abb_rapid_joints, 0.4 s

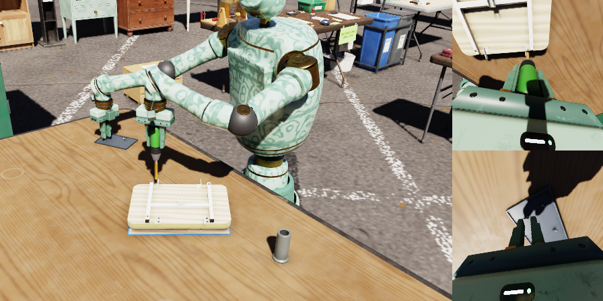R joints 61 28 -43 58 85 -110 -66, 600 -311 32, 1 1 -100, -89 -46 -1, 14. L joints 82 25 -66 87 121 -131 -26, 541 133 193, 0 -1 -100, 76 -65 1, 33. Torso joints 294. Base. Camera 963 1350 849, -43 -77 -47, -89 46 6
T_ROB_R: MoveAbsJ [60.8,27.8,-43.3,57.9,84.7,-110.2,-66.3], vmax, fine, tool0;
T_ROB_R: g_MoveTo 14.0;
T_ROB_L: MoveAbsJ [81.8,25.5,-66.3,86.9,121.2,-131.4,-26.3], vmax, fine, tool0;
T_ROB_L: g_MoveTo 33.3;
Set_torso [294.2];
Set_base [0.0,0.0,0.0];

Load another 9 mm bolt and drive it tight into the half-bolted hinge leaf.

T_ROB_R: MoveAbsJ [60.1,27.3,-41.2,58.1,83.5,-109.0,-28.8], vmax, fine, tool0;
T_ROB_L: MoveAbsJ [81.9,25.5,-66.3,86.9,121.3,-131.5,-26.2], vmax, fine, tool0;
T_ROB_L: g_MoveTo 23.4;
Set_base [-0.1,-0.2,0.0];
